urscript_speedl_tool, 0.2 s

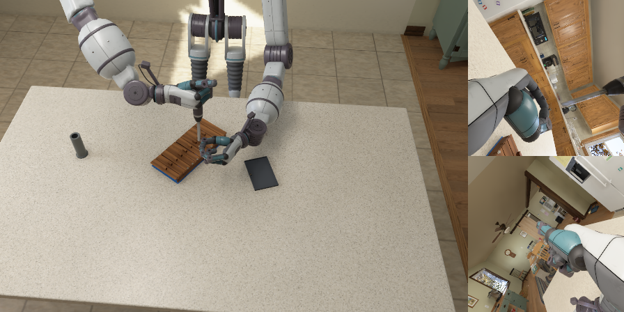R -49 943 1071, 82 2 57, 57 -1 -82, 0, tips 85 117 98, 32 44 79, 7 42 72. L -117 1195 1008, -98 -19 -6, -5 -6 100, 0, tips 24 -49 133, 28 -64 135, 9 -54 86. Base. Camera 1376, 1 77 63, 100 -1 0

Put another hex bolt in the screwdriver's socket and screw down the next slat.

speedl(in_tool([-0.052, -0.012, 0.008, 0.10, 0.01, -0.01]), a=5) # right
rq_move(255) # right
set_thumb([0.000, 0.000, 0.000]) # right
set_index([0.000, 0.000, 0.000]) # right
set_middle([0.000, 0.000, 0.000]) # right
speedl(in_tool([0.000, 0.000, 0.000, 0.00, 0.00, 0.00]), a=5) # left
rq_move(255) # left
set_thumb([0.000, 0.000, 0.000]) # left
set_index([0.000, 0.000, 0.000]) # left
set_middle([0.000, 0.000, 0.000]) # left
set_base([0.000, 0.000, 0.00])
